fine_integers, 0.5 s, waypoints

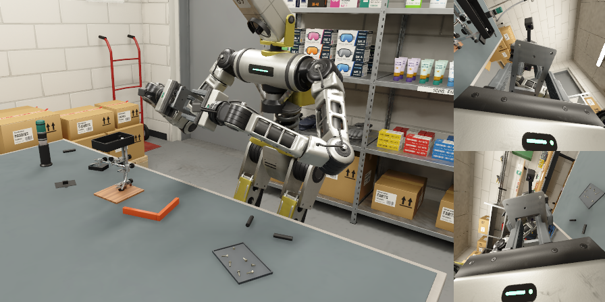R 414 -11 340, -1 100 1, 51 1 -86, 26. L 414 5 340, 0 -100 0, -50 0 87, 69. Base. Camera 1102 949 595, -63 -71 -33, -75 66 2
41446,-1095,34007,-15165,-4237,-4142,2620,41395,499,33989,15336,-4088,4137,6879,0,0,0

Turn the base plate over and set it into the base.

41449,-1092,33997,-15179,-4242,-4158,3964,41394,498,33992,15336,-4092,4139,8579,0,3,2
